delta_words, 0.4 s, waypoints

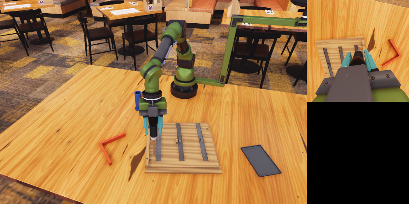R -12 533 530, 1 97 -25, -100 0 -6, 39. Camera 720, -1 60 80, 100 2 0

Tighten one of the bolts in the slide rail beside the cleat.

R right 18 down 4 away 6 cw 1 close 10
